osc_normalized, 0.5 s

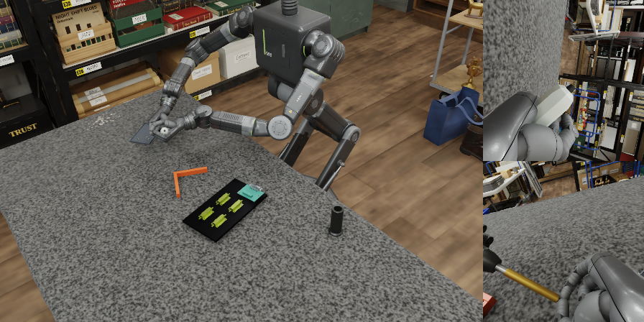R 548 -179 70, 19 73 -66, 95 -31 -7, 0, tips 19 39 106, 20 52 107, 7 45 62, -10 43 56, -22 42 51. L 638 -90 217, 71 -57 42, -69 -42 59, 0, tips 34 -65 102, 20 -41 64, 5 -39 65, -10 -35 61, -22 -33 58. Base. Camera 1222 1295 1155, -46 -64 -61, -78 62 -5

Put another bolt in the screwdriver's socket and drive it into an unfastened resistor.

[0.009, 0.034, 0.021, 0.000, 0.000, 0.000, 0.99, 0.000, 0.000, 0.000, 0.000, 0.000, 0.000, 0.000, 0.000, 0.000, 0.000, 0.000, 0.000, 0.000, 0.000, 0.000, 0.000, 0.000, 0.000, 0.000, 0.000, 0.000, 1.00, 0.000, 0.000, 0.000, 0.000, -0.006, 0.005, 0.000, 0.000, 0.000, 0.000, 0.000, 0.000, 0.006, 0.000, -0.006, 0.000, 0.000, 0.000]
